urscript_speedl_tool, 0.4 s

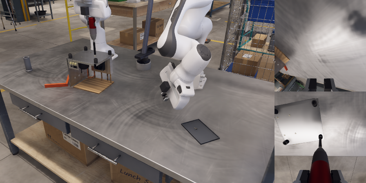R -216 258 1159, 0 100 1, 81 1 -58, 34. L 124 528 921, -43 85 31, 27 45 -85, 12. Camera 1408, 0 48 88, 100 0 0

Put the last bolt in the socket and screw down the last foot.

speedl(in_tool([0.000, 0.000, 0.000, 0.00, 0.00, 0.00]), a=5) # right
rq_move(254) # right
speedl(in_tool([0.042, 0.060, -0.014, -0.19, 0.16, 0.65]), a=5) # left
rq_move(218) # left
